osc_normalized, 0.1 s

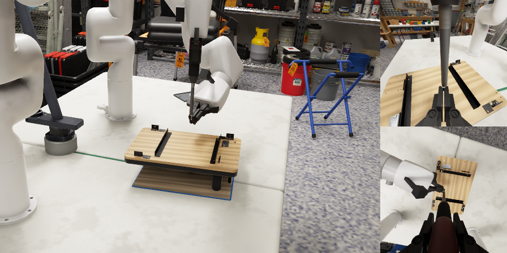R 421 23 361, 0 1 -100, 26 -97 -1, 34. L 428 48 167, -24 -90 -36, -97 25 0, 2. Camera 670 -1010 610, -22 89 -40, 96 26 5

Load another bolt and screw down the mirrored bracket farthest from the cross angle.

[0.000, 0.000, 0.000, 0.000, 0.000, 0.000, 1.00, -0.010, -0.001, 0.002, 0.000, 0.000, 0.000, 1.00]
